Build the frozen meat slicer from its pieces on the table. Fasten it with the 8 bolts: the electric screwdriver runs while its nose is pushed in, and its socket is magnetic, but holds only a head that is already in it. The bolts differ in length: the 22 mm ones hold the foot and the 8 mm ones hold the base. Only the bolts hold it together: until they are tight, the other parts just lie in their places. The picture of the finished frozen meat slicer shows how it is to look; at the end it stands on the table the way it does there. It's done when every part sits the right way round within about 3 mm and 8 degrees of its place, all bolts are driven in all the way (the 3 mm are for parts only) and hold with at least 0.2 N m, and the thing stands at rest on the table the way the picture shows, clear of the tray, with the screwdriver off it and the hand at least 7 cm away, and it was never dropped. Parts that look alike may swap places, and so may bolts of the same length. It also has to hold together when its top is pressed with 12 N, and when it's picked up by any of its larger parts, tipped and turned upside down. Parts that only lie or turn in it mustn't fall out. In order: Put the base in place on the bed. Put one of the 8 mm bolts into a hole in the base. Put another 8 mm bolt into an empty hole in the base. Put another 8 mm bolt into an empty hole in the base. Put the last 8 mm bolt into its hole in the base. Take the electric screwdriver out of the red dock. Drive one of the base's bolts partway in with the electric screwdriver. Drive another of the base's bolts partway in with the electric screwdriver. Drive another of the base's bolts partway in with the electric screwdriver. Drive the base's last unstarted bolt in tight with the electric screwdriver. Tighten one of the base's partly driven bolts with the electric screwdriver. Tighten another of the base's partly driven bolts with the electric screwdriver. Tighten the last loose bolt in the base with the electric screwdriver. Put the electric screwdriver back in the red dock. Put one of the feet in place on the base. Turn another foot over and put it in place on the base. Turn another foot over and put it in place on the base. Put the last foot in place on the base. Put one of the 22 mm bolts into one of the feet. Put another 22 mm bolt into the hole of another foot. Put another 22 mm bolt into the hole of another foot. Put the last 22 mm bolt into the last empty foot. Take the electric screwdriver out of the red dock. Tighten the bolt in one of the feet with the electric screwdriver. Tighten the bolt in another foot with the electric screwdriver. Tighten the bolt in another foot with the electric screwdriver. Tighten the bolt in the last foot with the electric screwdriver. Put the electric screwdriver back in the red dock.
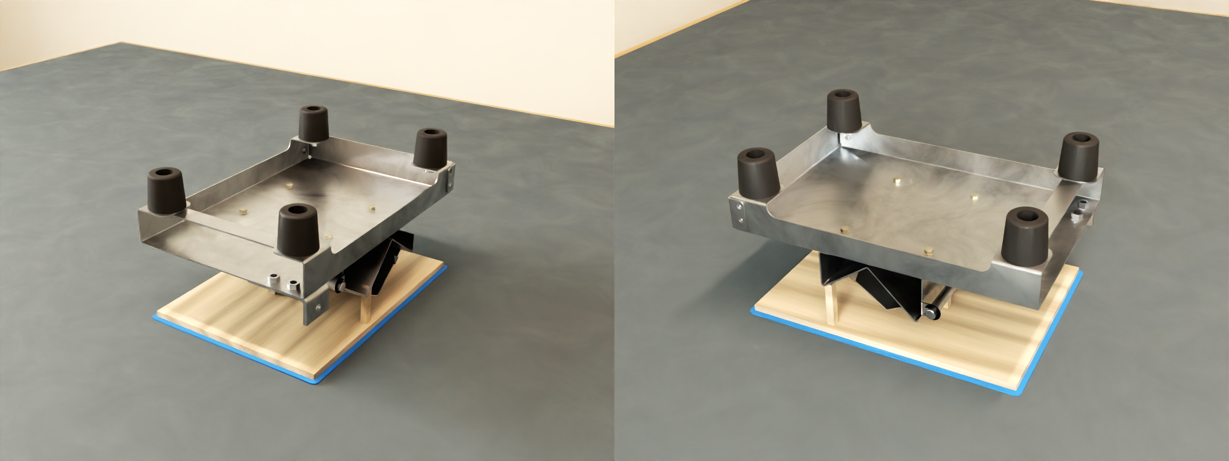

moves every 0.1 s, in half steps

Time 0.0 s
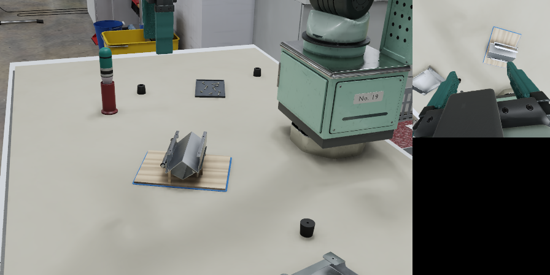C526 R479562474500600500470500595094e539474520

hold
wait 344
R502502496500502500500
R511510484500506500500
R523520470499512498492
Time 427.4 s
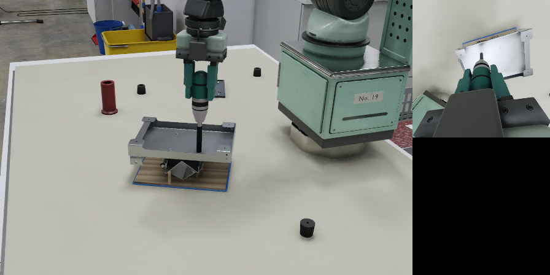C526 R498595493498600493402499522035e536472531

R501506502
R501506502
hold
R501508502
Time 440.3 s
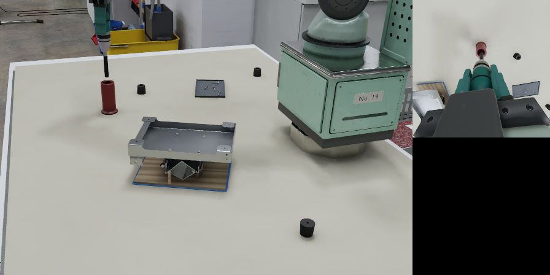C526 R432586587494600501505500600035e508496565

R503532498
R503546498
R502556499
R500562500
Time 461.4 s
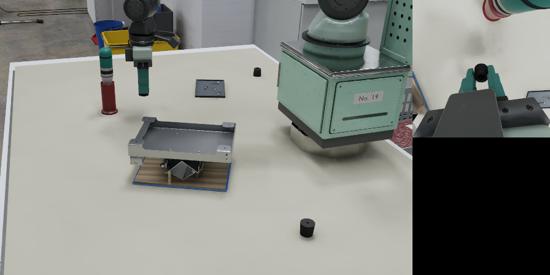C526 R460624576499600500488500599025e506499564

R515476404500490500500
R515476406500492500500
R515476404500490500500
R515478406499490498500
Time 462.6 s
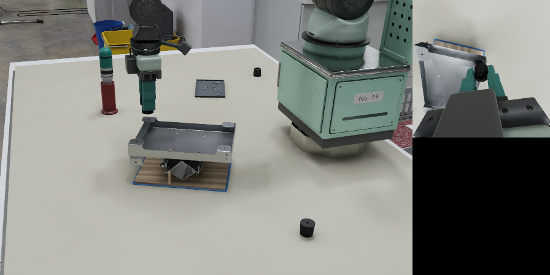C526 R468614522499600501470499596025e515489531

R502520496
R500510500
hold
hold
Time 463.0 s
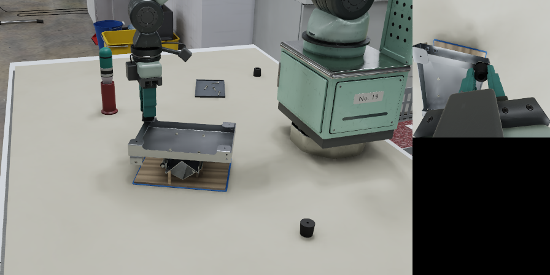C526 R468617522499600501470499595025e513491531

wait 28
R502500499
hold
hold
hold
hold
hold
hold
hold
hold
hold
R500502500
hold
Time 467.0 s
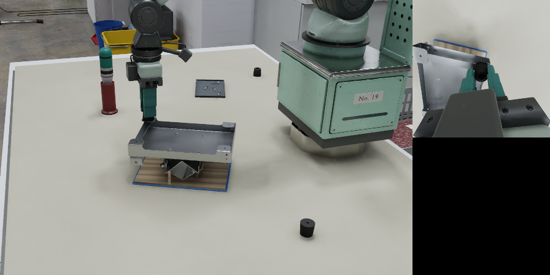C526 R468617522499600501470499595025e513491530

R500502500
R500502500
hold
R500502500
R500504500
hold
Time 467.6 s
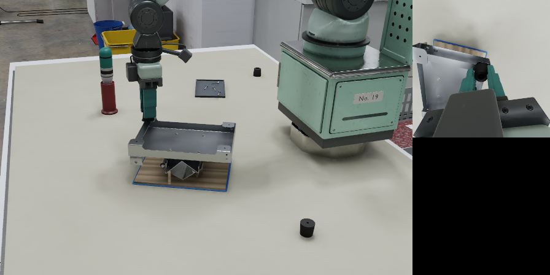C526 R468617522499600500470499595025e513491530

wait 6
R500504500500500500517
hold
hold
hold
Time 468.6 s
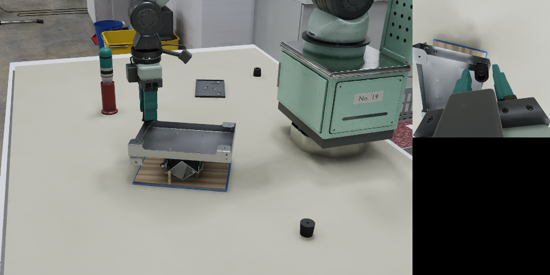C526 R468618522499600500470499595042e513491531

hold
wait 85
R500498500
R501482502
R503462500
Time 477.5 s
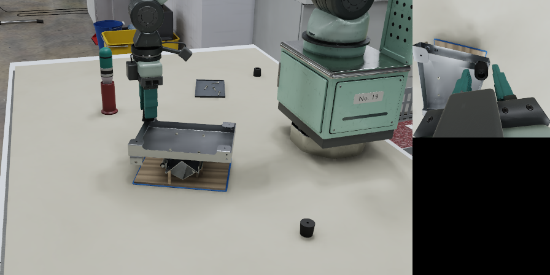C526 R468615522499600500470499595042e514490531

R514452489498494504500
R534452475496488508500
R554472459494482512500
R569494446494476515500
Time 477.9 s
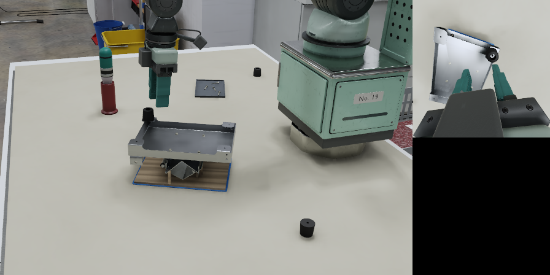C526 R477608515492600497461500592042e522482531

R576510438493472518500
R575514434490472517510
R570516430488472517500
R565516426488472517500
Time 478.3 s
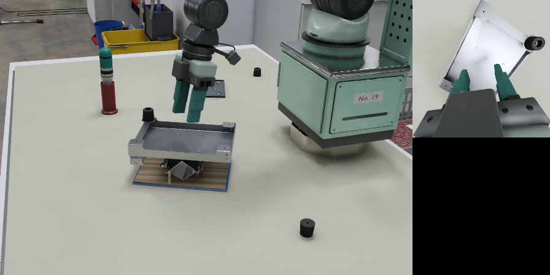C526 R492611501481597487443500582052e529478526

R557516420489472516500
R551518412488474514500
R548520407487474512500
R549520406487474512500
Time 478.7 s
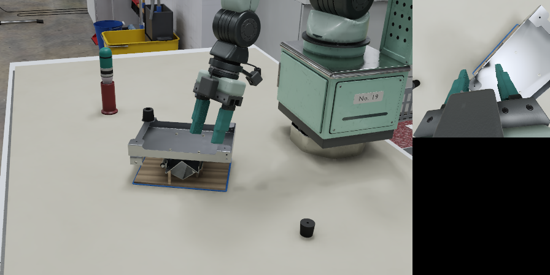C526 R503615482475593474428500569052e532481515

R552518409486474511500
R556516415484474512500
R566518421483474510500
R575520434483474510500
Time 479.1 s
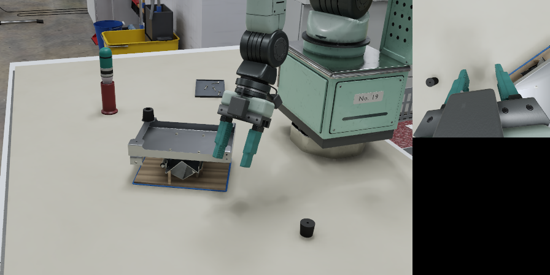C526 R514618466474588461417500556052e534486504

R586522445483472510500
R594524462483474508500
R598524477483474508500
R600526487482474506500
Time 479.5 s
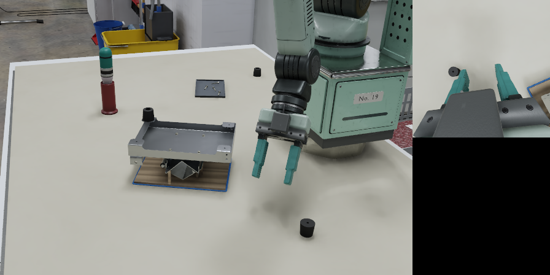C526 R536624457478580444407500537052e537494492

R595526494482474506500
R582526496484478505500
R557532490490484503500
R533536480494490502500
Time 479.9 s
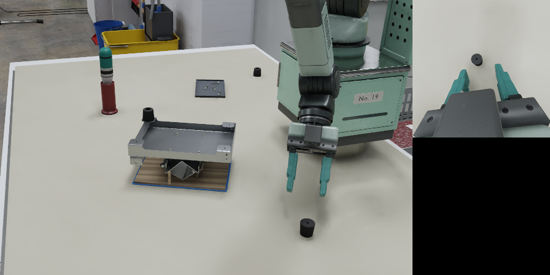C526 R551630455484574434403500524052e539507481

R512534476496494501500
R503526480
R498514487
hold
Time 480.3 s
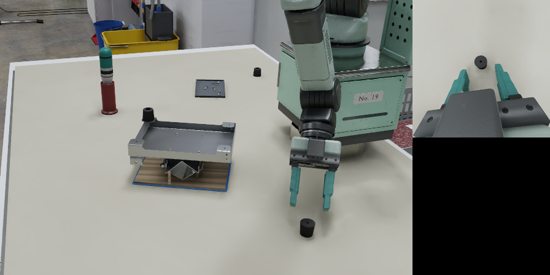C526 R551635451485573433402500522052e539514478

hold
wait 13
R500500500500500500490
R499504496
R497512490
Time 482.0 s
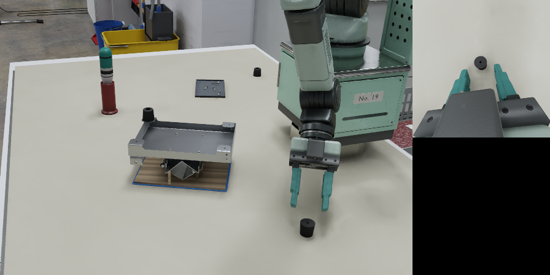C526 R551635451485573433402500522042e538514478

R495518484
R496522481
R497522480
R496520481
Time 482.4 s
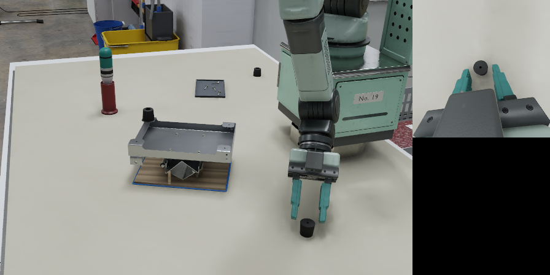C526 R550639447485573433402500522042e538518476

R496518485
R497512490
R500508493
hold
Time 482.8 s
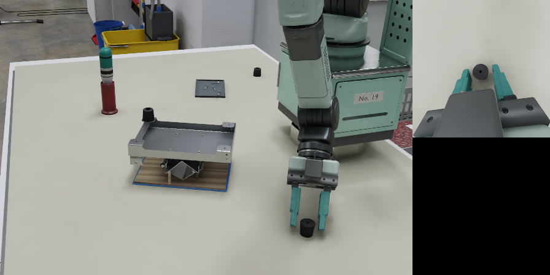C526 R550642445485573433402500522042e538520475

R500500500
R500500500500500500460
R500500500500500500460
R500500500500500500460
R500500500500500500462
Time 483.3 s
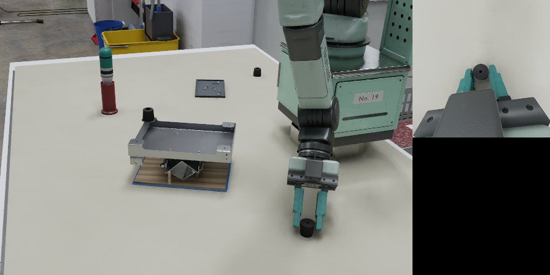C526 R550642445485573433402500522027e538520475

R500500500
hold
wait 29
R500492500503500500500
R500480500509500498500
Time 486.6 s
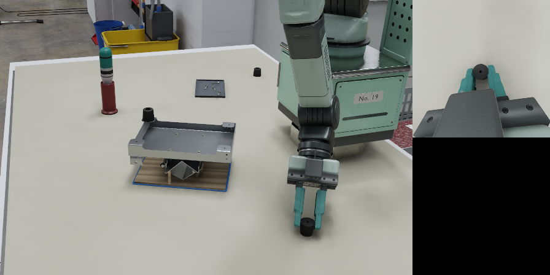C526 R550641445485574434402500522027e539520475

R500480500516500495500
R500488500524500495500
R500496500531500494500
R500500500537500492500
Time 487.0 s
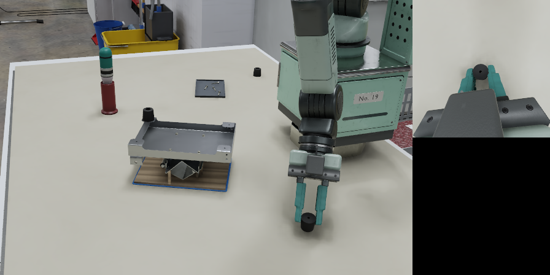C526 R550639445488585449402500522027e543509478

R498500501538502491500
R500498500538500491500
R500500500537500492500
R500500500538500491500
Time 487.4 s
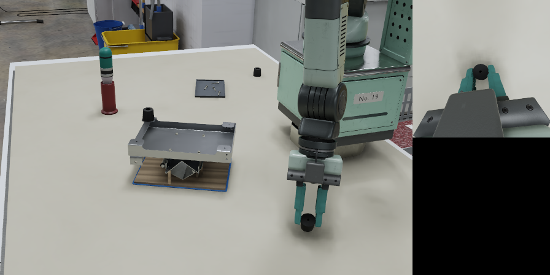C526 R550639445494596474402500522027e552503478

R501500502538500491500
R501500502538500491500
R500500503538500491500
R500500503540500493500
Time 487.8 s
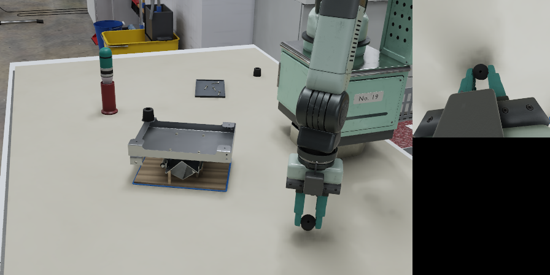C526 R550639445501600502402500522027e562504473

R500500503538500494500
R501500502537500492500
R500500500538500491500
R500502500538500491500
